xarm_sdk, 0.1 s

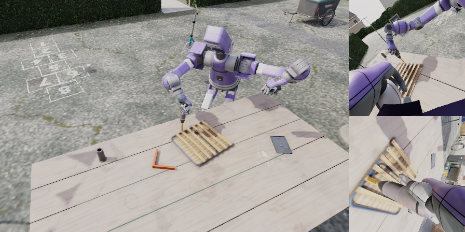R 696 -56 192, 77 13 -63, -46 80 -39, 0, tips 69 94 79, 21 40 86, 5 39 75, -12 43 47. L 431 390 312, 0 0 -100, -36 93 0, 4, tips 18 -33 107, 18 -61 108, 6 -43 74, -10 -40 66. Base. Camera 1641 343 1063, -69 -33 -64, -42 91 -1
right.set_servo_cartesian([696.1, -56.1, 192.4, -148.3, 42.3, -127.7])
right.set_gripper_position(0)
right.move_thumb(69.2, 93.7, 78.9)
right.move_index(21.0, 39.9, 86.4)
right.move_middle(4.7, 39.4, 75.0)
right.move_ring(-12.4, 42.6, 47.1)
left.set_servo_cartesian([430.7, 389.6, 312.0, -179.9, 0.3, -159.1])
left.set_gripper_position(37)
left.move_thumb(17.6, -33.0, 106.5)
left.move_index(18.3, -61.3, 107.9)
left.move_middle(6.2, -43.1, 74.3)
left.move_ring(-9.8, -40.2, 66.0)
base.move(0.0, 0.0, 0.0)

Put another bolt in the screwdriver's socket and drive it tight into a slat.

right.set_servo_cartesian([695.1, -56.1, 191.3, -148.5, 42.1, -127.9])
right.move_thumb(64.6, 95.4, 80.7)
right.move_index(21.1, 38.4, 80.3)
right.move_middle(5.0, 41.1, 69.3)
right.move_ring(-13.1, 45.3, 46.4)
left.set_servo_cartesian([430.4, 389.6, 312.1, -179.9, 0.3, -159.1])
left.set_gripper_position(38)
left.move_thumb(17.6, -32.8, 106.6)
left.move_index(18.4, -61.2, 107.9)
left.move_middle(6.1, -42.9, 74.1)
left.move_ring(-9.8, -40.2, 66.1)
base.move(0.1, 0.0, 0.0)
